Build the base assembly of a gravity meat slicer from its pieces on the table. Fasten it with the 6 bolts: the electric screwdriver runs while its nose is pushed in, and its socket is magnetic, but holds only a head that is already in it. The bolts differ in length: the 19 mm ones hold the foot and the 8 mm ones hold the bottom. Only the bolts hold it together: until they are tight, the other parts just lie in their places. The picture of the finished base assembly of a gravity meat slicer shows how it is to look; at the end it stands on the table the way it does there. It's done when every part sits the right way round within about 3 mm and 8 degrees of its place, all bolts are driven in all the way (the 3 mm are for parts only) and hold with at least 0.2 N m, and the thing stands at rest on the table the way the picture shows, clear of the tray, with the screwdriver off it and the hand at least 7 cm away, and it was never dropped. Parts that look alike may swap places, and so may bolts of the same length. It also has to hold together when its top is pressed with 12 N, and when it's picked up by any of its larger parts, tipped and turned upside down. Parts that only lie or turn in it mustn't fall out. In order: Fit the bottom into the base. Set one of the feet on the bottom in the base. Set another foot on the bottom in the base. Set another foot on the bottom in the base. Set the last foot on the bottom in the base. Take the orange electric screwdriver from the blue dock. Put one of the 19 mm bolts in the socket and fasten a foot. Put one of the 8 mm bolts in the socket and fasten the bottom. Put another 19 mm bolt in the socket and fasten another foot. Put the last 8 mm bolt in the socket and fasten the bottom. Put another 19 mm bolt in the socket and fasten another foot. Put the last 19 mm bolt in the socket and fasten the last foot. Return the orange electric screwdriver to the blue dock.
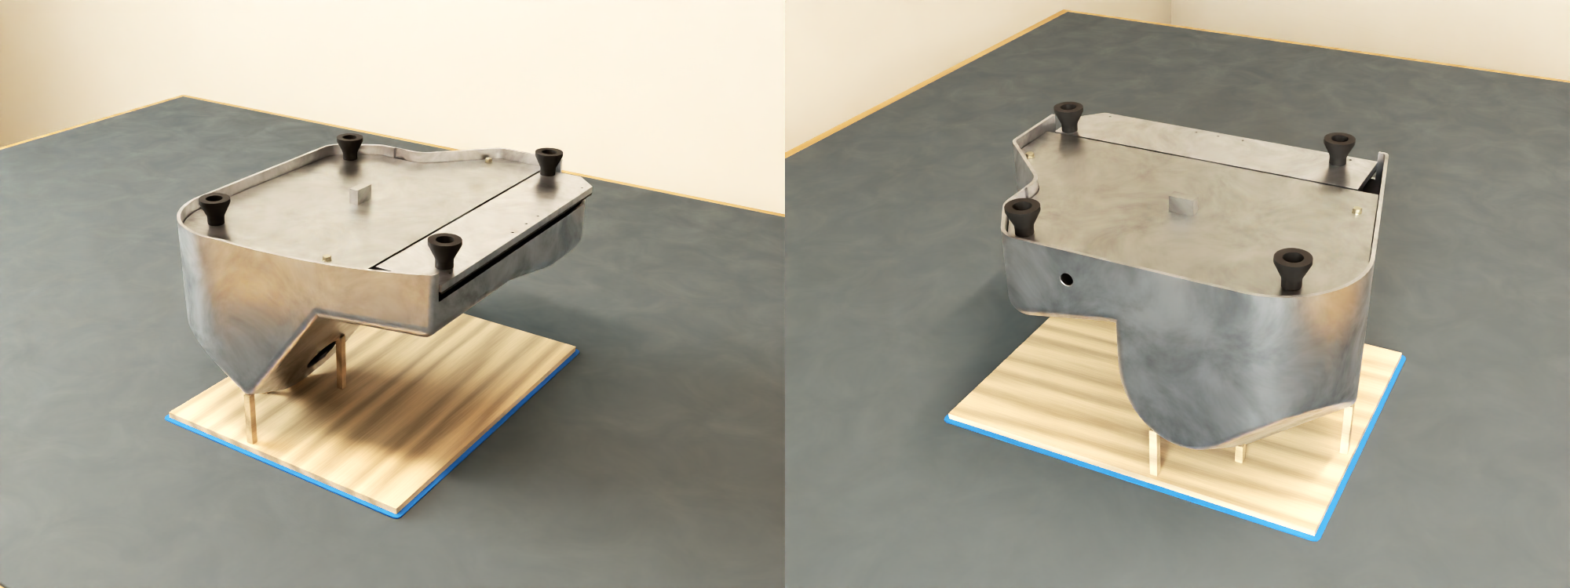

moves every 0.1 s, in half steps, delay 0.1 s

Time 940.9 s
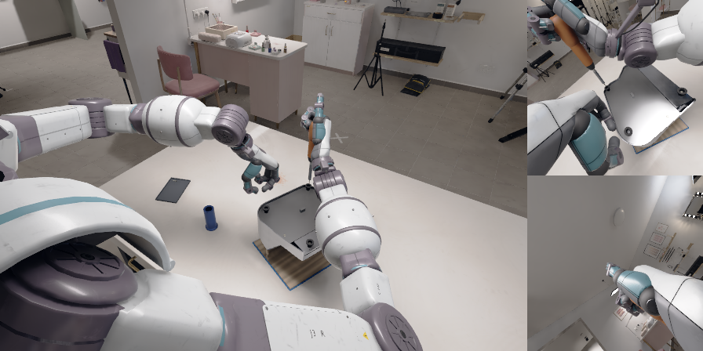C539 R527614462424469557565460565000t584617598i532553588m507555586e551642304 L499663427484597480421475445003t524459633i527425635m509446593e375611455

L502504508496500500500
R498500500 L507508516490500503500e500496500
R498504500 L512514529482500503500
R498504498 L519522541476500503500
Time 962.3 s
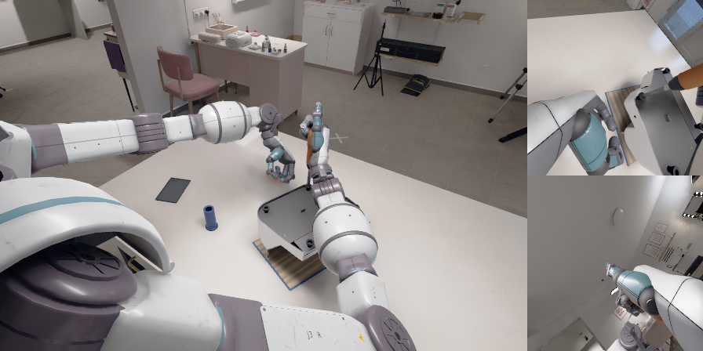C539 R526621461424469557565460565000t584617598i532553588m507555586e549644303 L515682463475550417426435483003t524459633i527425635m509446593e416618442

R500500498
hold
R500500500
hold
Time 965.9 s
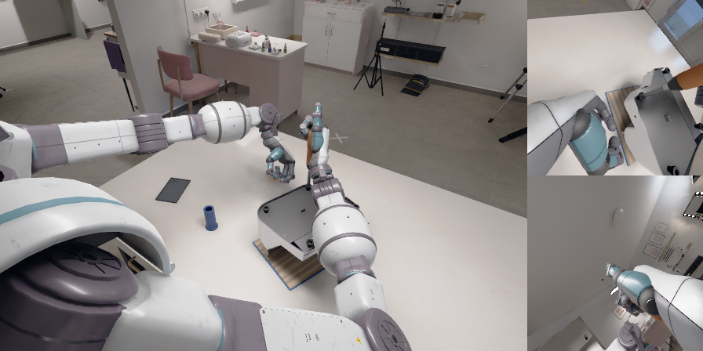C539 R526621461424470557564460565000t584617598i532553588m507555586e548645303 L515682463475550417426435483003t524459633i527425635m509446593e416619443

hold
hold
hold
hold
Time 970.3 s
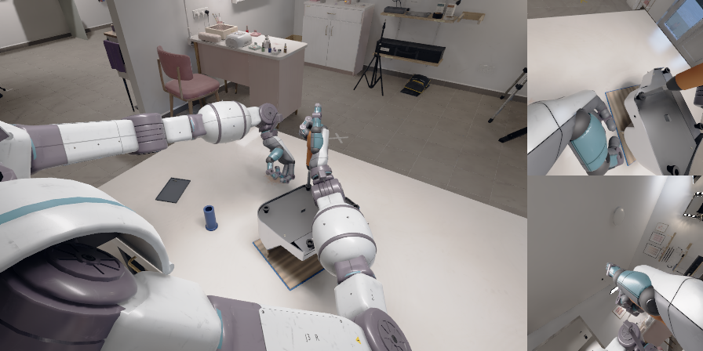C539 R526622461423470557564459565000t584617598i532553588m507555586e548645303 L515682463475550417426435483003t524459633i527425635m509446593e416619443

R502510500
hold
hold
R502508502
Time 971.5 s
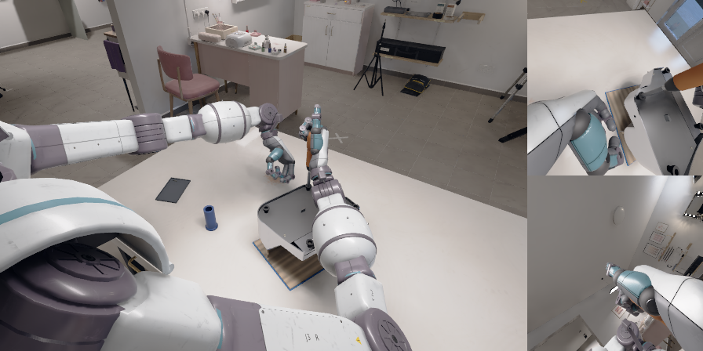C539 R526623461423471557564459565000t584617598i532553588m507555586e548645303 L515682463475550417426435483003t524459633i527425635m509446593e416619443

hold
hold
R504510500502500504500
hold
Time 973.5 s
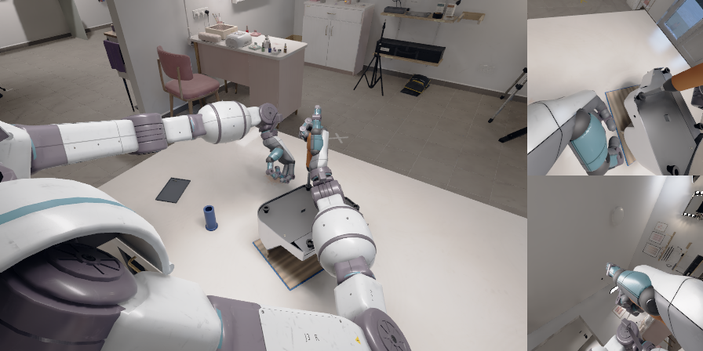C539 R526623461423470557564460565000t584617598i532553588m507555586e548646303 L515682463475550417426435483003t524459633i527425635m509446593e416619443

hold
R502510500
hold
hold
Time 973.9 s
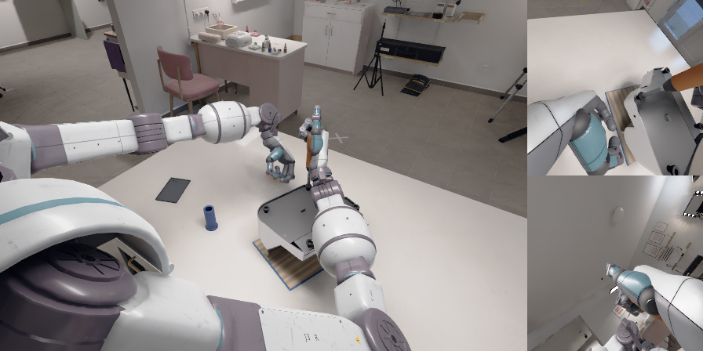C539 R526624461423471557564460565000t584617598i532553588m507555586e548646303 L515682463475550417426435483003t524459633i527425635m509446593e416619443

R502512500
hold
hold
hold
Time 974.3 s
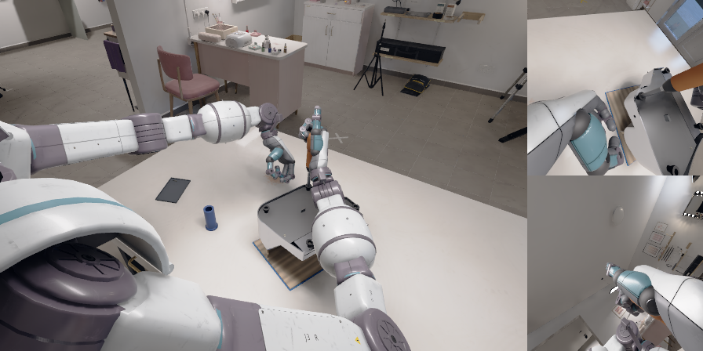C539 R526624461423471557564460565000t584617598i532553588m507555586e548646303 L515682463475550417426435483003t524459633i527425635m509446593e416619443

hold
hold
hold
hold
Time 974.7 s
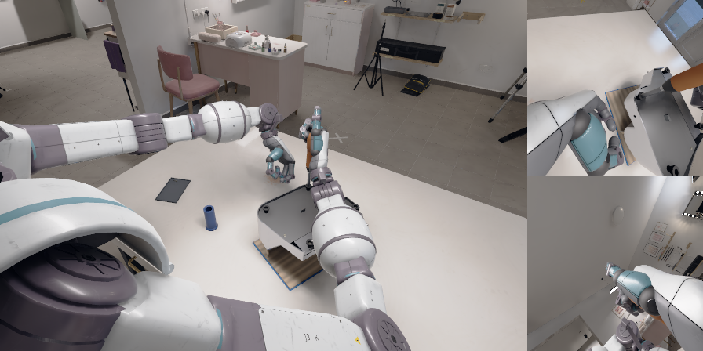C539 R526624461423471557564460565000t584617598i532553588m507555586e548646303 L515682463475550417426435483003t524459633i527425635m509446593e416619443

hold
R502512502
hold
hold
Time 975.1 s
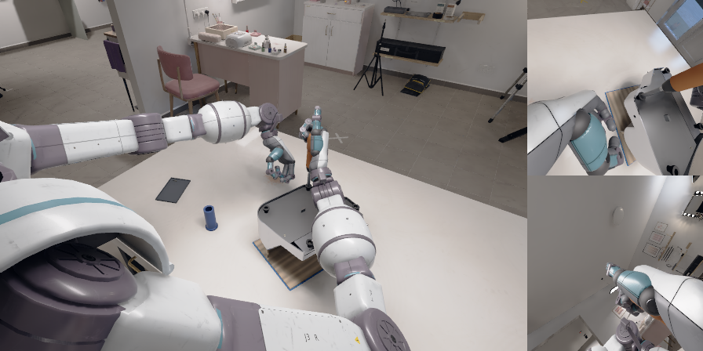C539 R526624461423470557564460565000t584617598i532553588m507555586e548646304 L515682463475550417426435483003t524459633i527425635m509446593e416619443

hold
R502512500502502504500i500501495m500502495
R502510500
hold
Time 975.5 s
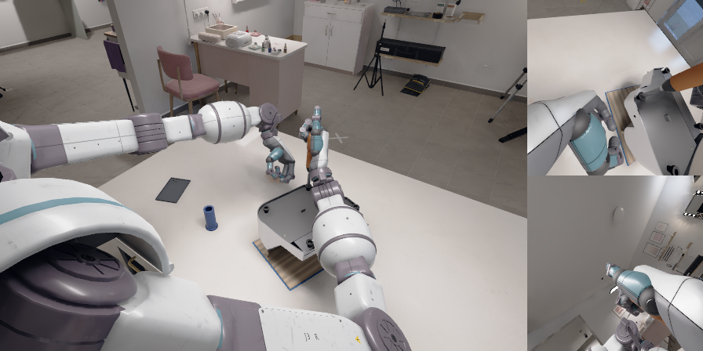C539 R526624461423471557564459565000t584617598i532553588m507555586e548645304 L515682463475550417426435483003t524459633i527425635m509446593e416619443

hold
hold
hold
hold
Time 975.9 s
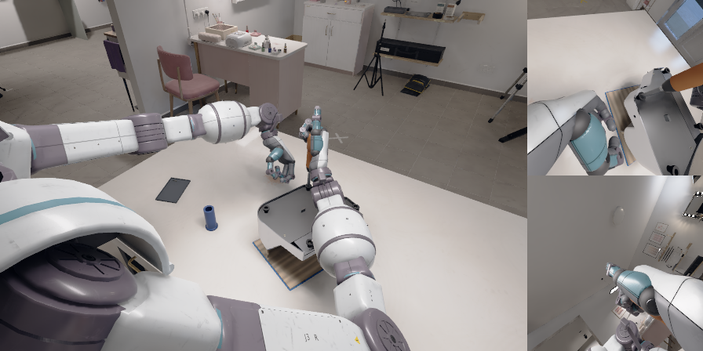C539 R526624461423471557564459565000t584617598i532553588m507555586e548646304 L515682463475550417426435483003t524459633i527425635m509446593e416619443

Re482520503
hold
hold
hold
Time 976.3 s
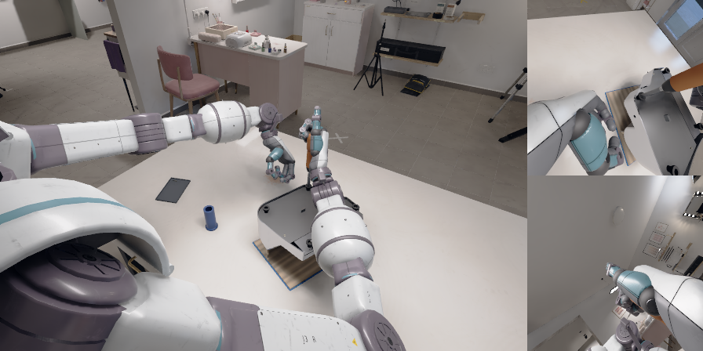C539 R526624461423471557564459565000t584617598i532553588m507555586e547647303 L515682463475550417426435483003t524459633i527425635m509446593e416619443

hold
hold
hold
hold
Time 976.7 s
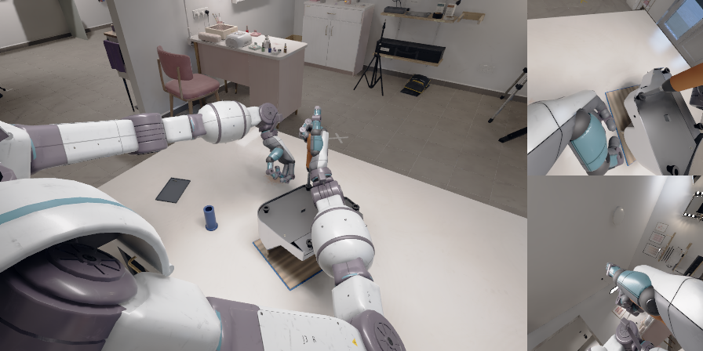C539 R526624461423471557564459565000t584617598i532553588m507555586e547647303 L515682463475550417426435483003t524459633i527425635m509446593e416619443

hold
hold
hold
hold
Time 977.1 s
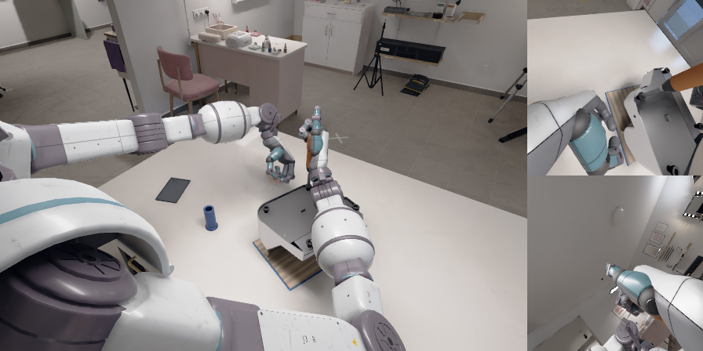C539 R526624461423471557564459565000t584617598i532553588m507555586e547647303 L515682463475550417426435483003t524459633i527425635m509446593e416619443

R502508500
R502504500
R502498500
R502492500
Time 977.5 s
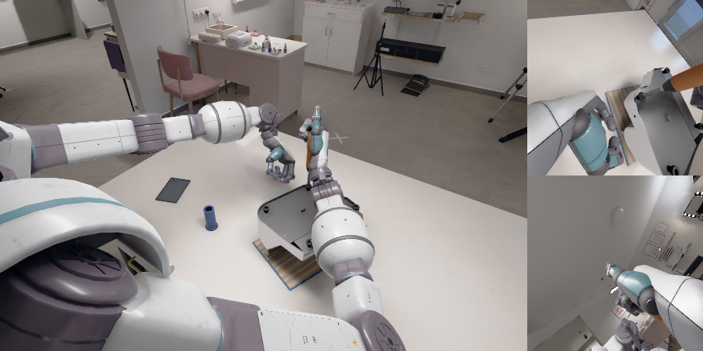C539 R526624461423470557564459565000t584617598i532553588m507555586e547647303 L515682463475550417426435483003t524459633i527425635m509446593e416619443

R502486500
R500476500
R498462500
R498462498
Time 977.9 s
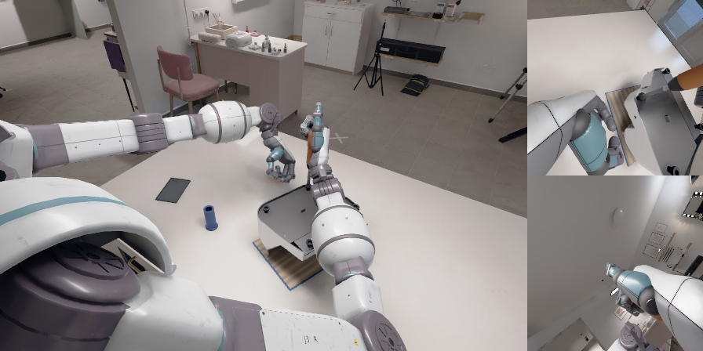C539 R526619461424468557565460565000t584617598i532553588m507555586e547647303 L515682463475550417426435483003t524459633i527425635m509446593e416619443

R500472498
R500480500
R500488500500500500500
hold
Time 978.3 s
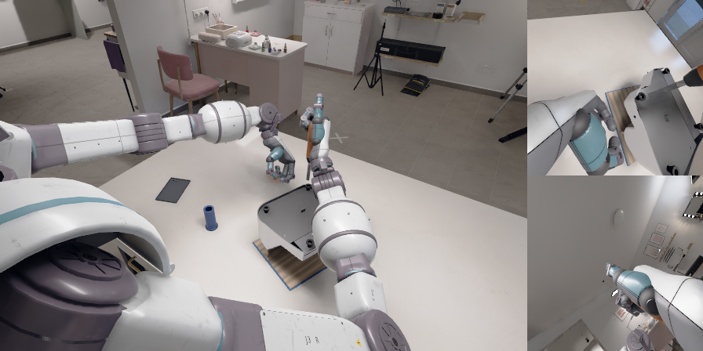C539 R526613461424468557565460564000t584617598i532553588m507555586e548646303 L515682463475550417426435483003t524459633i527425635m509446593e416618443

hold
hold
hold
hold
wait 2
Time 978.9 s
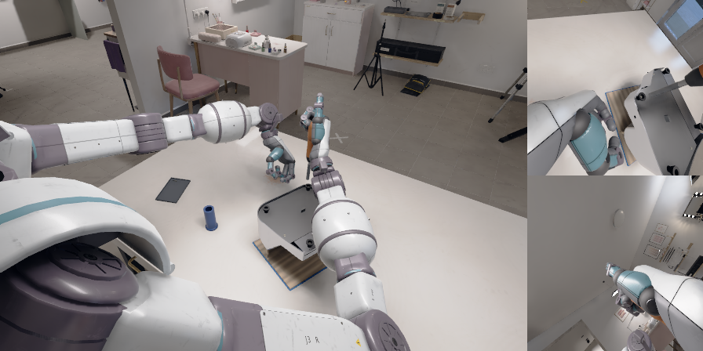C539 R526613461424467557565460564000t584617598i532553588m507555586e548646303 L515682463475550417426435483003t524459633i527425635m509446593e416618443

hold
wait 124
L496500502t500496500i500503500
L486502505502500496500t500498499i500501499m500500499
L475506510503500492500m500500498e455508515
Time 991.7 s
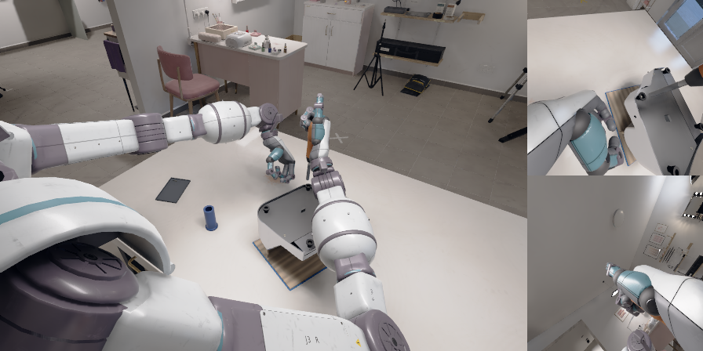C539 R526613461424467557565460564000t584617598i532553588m507555585e548646303 L515682463475550417426435483002t524458633i527425635m509446593e416619443

L459508517505498488500t500499500i500501500m500500497
L447508523505498482500m500500497
L434512530507498476500
L422516533506498472500m500500498
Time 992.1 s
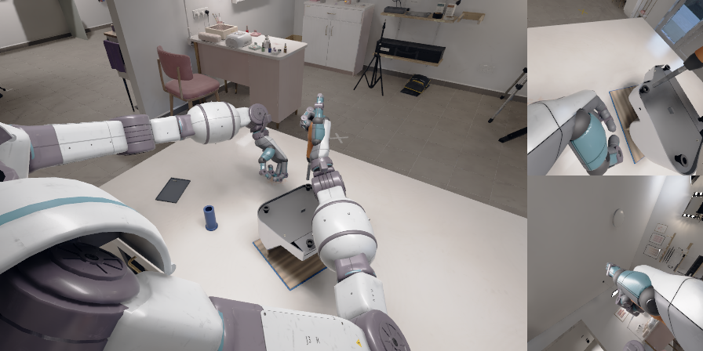C539 R526613461424468557565460564000t584617598i532553588m507555585e548646303 L507684466480555419420443480000t524456633i527427635m509446590e402622446

L412516537508498469500i500501500e378530506
L406518540510498467500t500499500
L404518540510496469500
L406520540512496473500e393518487
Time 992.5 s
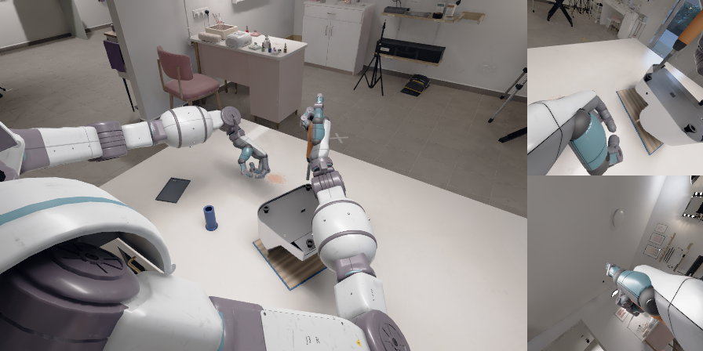C539 R526613461424468557565460564000t584617598i532553588m507555585e548646303 L490688474494564423410464476000t524456633i527428635m509446588e377628447

L406520540515496477500m500501504
L406520540515496481500
L406524538515494485500m500500503
L408520538517494487500m500499502
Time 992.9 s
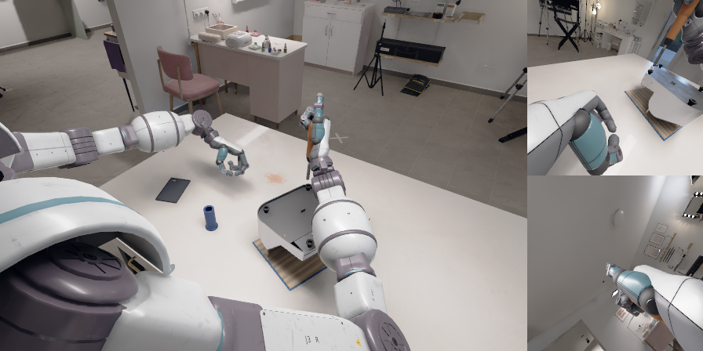C539 R526613461424468557565460564000t584617598i532553588m507555585e548646303 L470693483508572431406483471000t524455633i527428635m509447591e355632444

L408518538519494491500e417492481
L408520538522494493500
L408522538524494497500
L408524536524494501500
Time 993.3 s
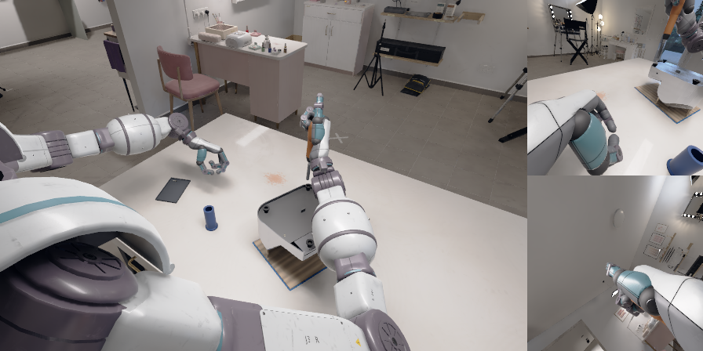C539 R526613461424468557565460564000t584617598i532553588m507555586e548646303 L451697492517581444407495465000t524455633i527428635m509446593e337631440

L410518536526496502500e429478484
L410516536528496506500
L412518535531496510500
L412520535533498514500
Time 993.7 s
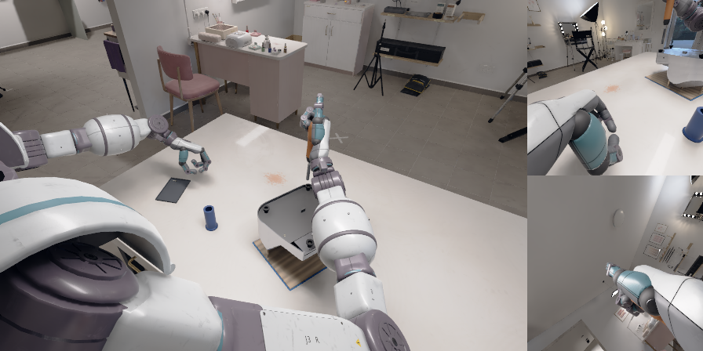C539 R526614461424468557565460564000t584617598i532553588m507555585e548646303 L431702501517591461408501461000t524455633i527428635m509446593e321627435

L414520535533498516500
L420524533531498514500
L430526528527498512500e461472488
L441530524523498513500
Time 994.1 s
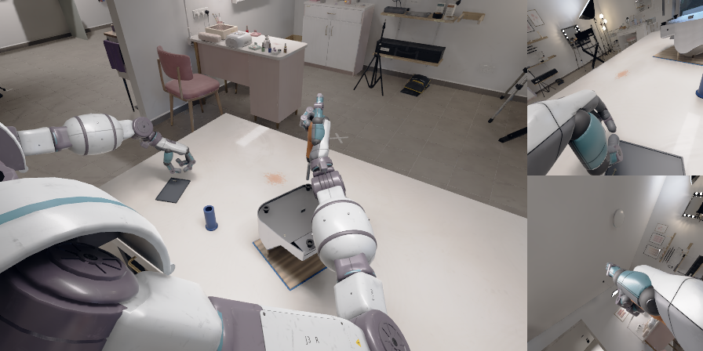C539 R526613461424468557565460564000t584617598i532553588m507555585e548646303 L414706509509598481409501459000t524455633i527428635m509446593e310621432

L453528519519500511500
L467530510514500507500
L478524507510500503500
L490518505
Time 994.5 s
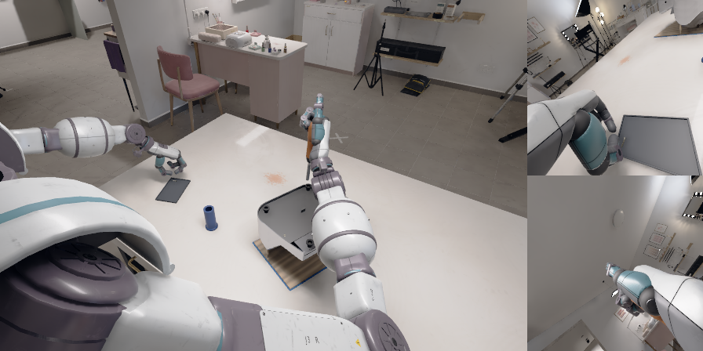C539 R526614461424468557565460564000t584617598i532553588m507555585e548646303 L401714514501600498409500459000t524455633i527428635m509446593e305618430

L496516502502500502500
L500510500
L500504500
R500498500
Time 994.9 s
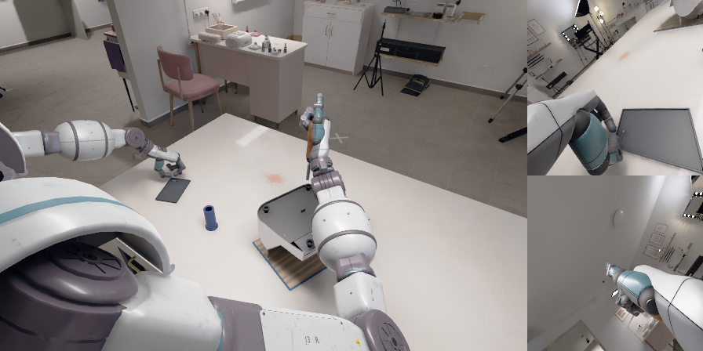C539 R526613461424468557565460564000t584617598i532553588m507555585e548646303 L400717515499600501409500459000t524455633i527428635m509446593e305619429

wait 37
Lt500499500i500501500
L502502500t500496500i501504500
L502504500
L506508502t500496500i501504500
L508510502t500499500i500501500
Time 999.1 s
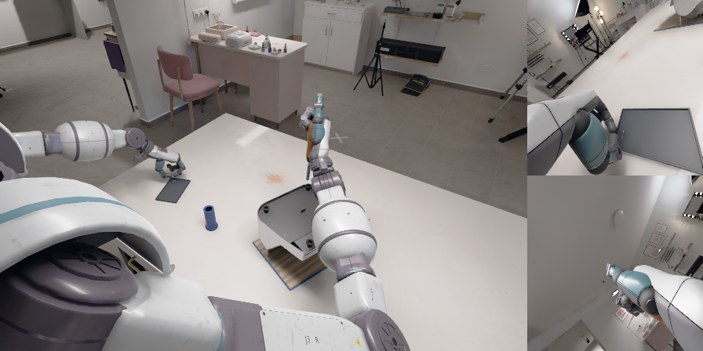C539 R526613461424468557565460564000t584617598i532553588m507555585e548646303 L400718515499600501409500459000t524452633i528431635m509446593e306620429

L508512502498500498500t500499499i500501499m500500499
L506514502t500497498i500504498m500500496
L504512500t501495498i501505498
L502510496m500500496
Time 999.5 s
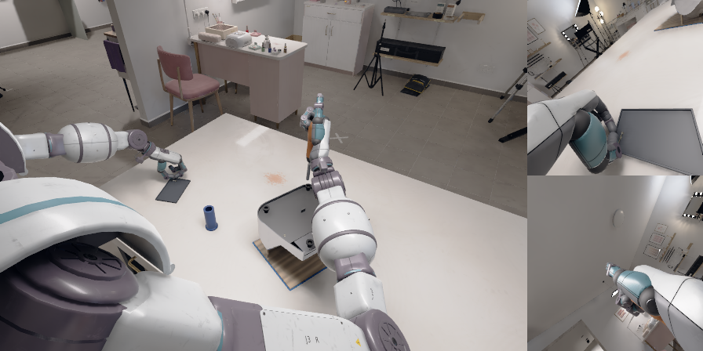C539 R526613461424468557565460564000t584617598i532553588m507555585e548646303 L402720515500600499409500459000t524450633i528433634m509446591e308622430

L503508492m500500496
L505506490i500504498m500500496
L505504490t500496498m500500496
L503502488m500500496
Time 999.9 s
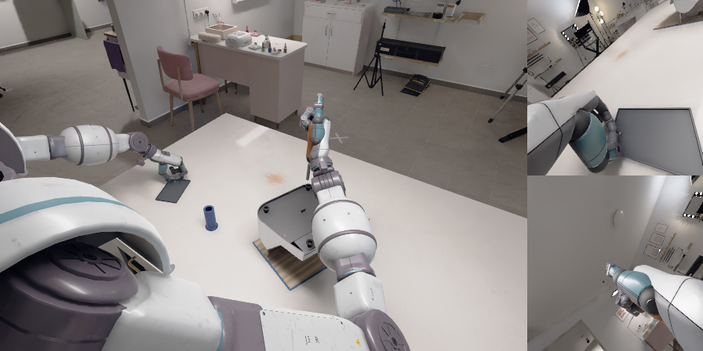C539 R526613461424468557565460564000t584617598i532553588m507555585e548646303 L403722514500600500409500459000t525449633i528434635m509446586e308623429

L503502488m500500496
L503502488t501496498m500500496
L505502488m500499497
L505502490m500499498
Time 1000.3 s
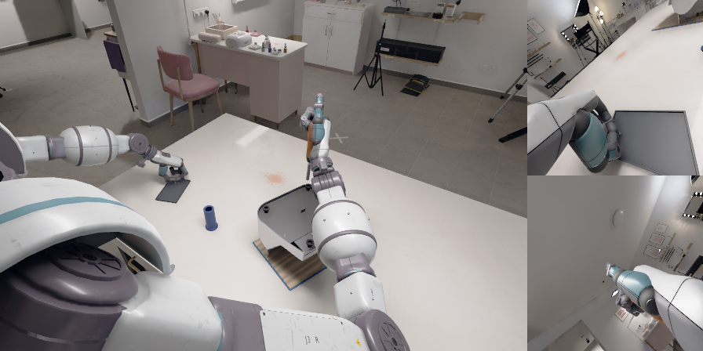C539 R526613461424468557565460564000t584617598i532553588m507555585e548646303 L403722512500600500409500459000t524449632i528434634m509445581e307623429

L505500490
L503500488
L502494492
L498484498
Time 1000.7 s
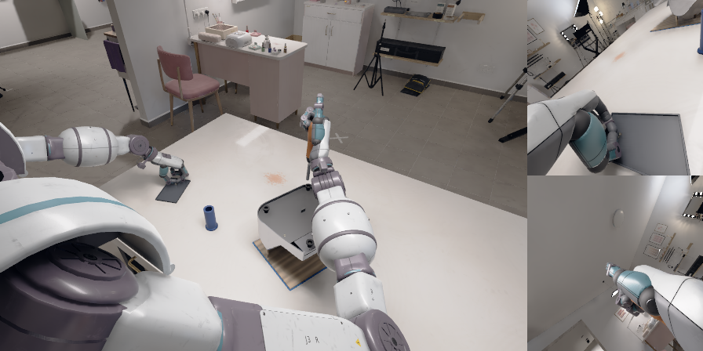C539 R526613461424467557565460564000t584617598i532553588m507555585e548646303 L405722509500600500409500459000t524449632i528434634m509444579e306622429

L491478509
L483480515
L481486515
L483490511
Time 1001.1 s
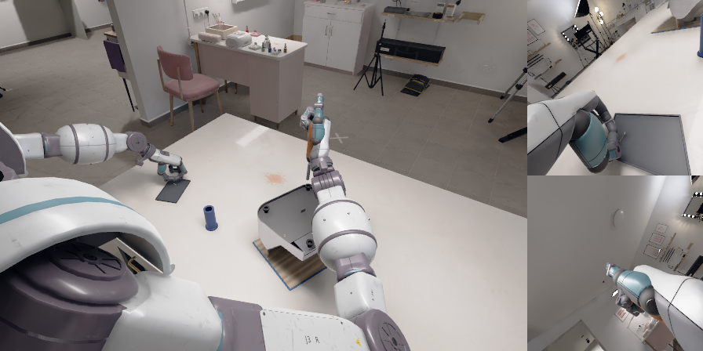C539 R526613461424467557565460564000t584617598i532553588m507555585e548646303 L403718511500600500409500459000t524449632i528434634m509444579e305620429

L488494507
hold
hold
hold
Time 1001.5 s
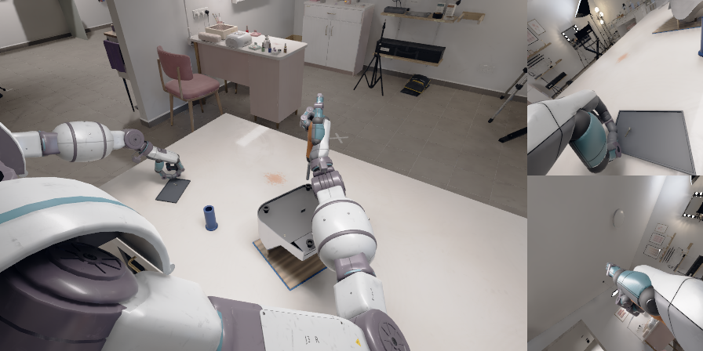C539 R526613461424468557565460564000t584617598i532553588m507555585e548646303 L400717512500600500409500459000t524449632i528434634m509444579e304619428

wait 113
L500498500
L500494500500498500500
L500492498
L500490496500492500500
L502488492500486500500e486480501
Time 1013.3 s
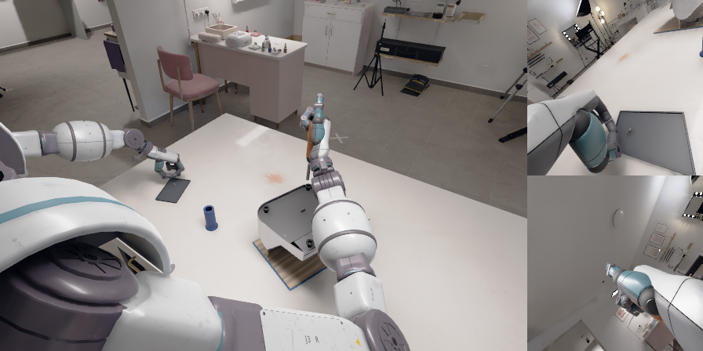C539 R526613461424467557565460564000t584617598i532553588m507555585e548646303 L400716512500600500409500458000t524449632i528434634m509444579e304618429

L501486490500478498500t500500499i500500499m500501503
L499484486500472498500t500506500i499494500m500500507
L499484484500464496500t500510501i499490501m500503510
L499490480500460496500m500501510
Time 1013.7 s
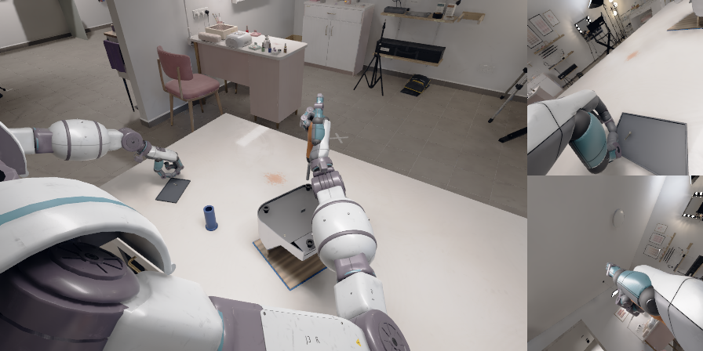C539 R526614461424468557565460564000t584617598i532553588m507555585e548646303 L400714511501600499415500447000t524450632i528433634m509445581e300614428

L499500480498460496500m499500507
L499506482498462496500
L501510486500468496500
L501514490500476498500
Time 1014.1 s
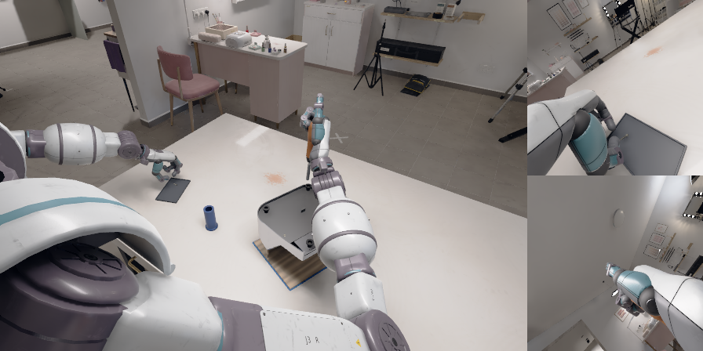C539 R526613461424468557565460564000t584617598i532552588m507555585e548646303 L400713506504600499437502423004t524459633i527424635m508446592e296614424

L500518492500484500500
L500518494500490500500
L500518498
L500512500
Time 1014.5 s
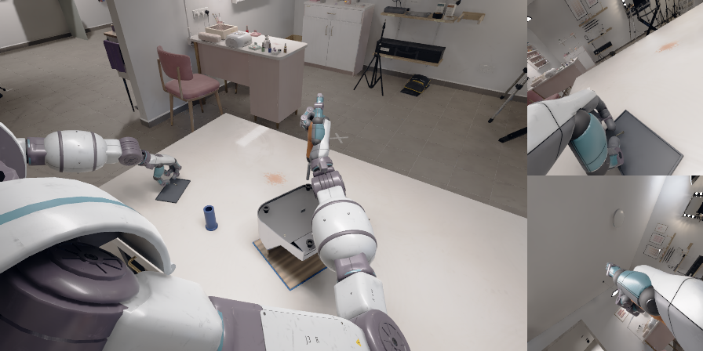C539 R526613461424468557565460564000t584617598i532553588m507555585e548646303 L400716504505600499448502415004t524459633i527424635m508446593e296619422

L500506500
hold
L500500500
hold
hold
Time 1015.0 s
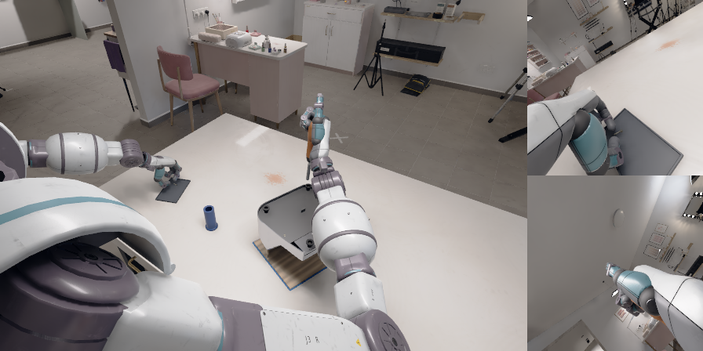C539 R526613461424468557565460564000t584617598i532553588m507555585e548646303 L401718504505600499448502415004t524459633i527424635m508446593e296620422

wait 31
L502502502
L506506506
L511510509
L513514513
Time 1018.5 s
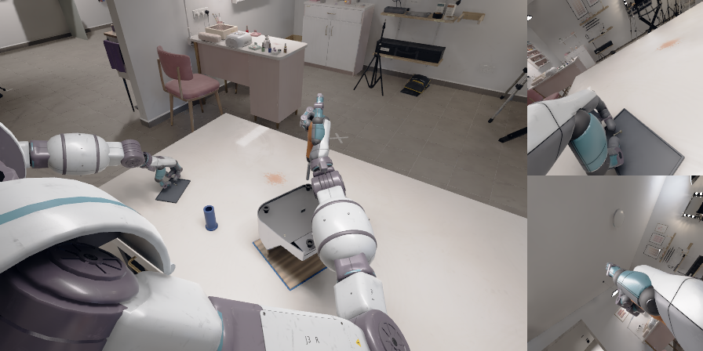C539 R526613461424468557565460564000t584617598i532552588m507555585e548646303 L401719505505600499448502415004t524459633i527424635m508446593e297621422

L513516511
L506516506
L500512502502500500500
L498508500
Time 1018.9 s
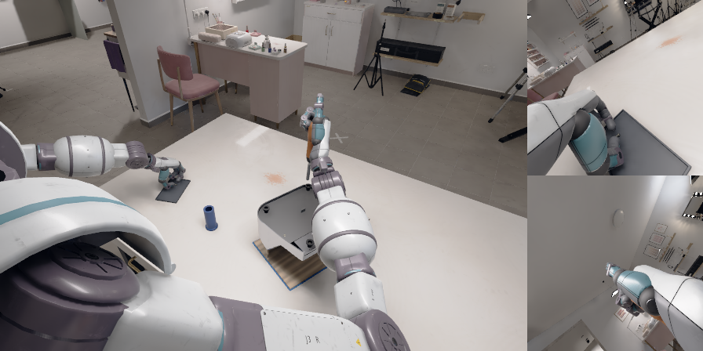C539 R526613461424468557565460564000t584617598i532552588m507555585e548646303 L403722507505600499448502415004t524459633i527424635m508446593e301625422

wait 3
L500502500t500501500
hold
Li499500500
hold
L500502500
Lt500499501i500501501
